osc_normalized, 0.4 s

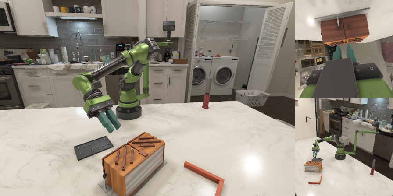R 267 -328 155, 77 1 -63, 0 100 0, 20. Camera 634 -599 417, -59 74 -33, 78 62 0

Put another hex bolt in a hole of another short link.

[-0.417, 0.059, -0.251, 0.031, 0.639, -0.179, 0.57]
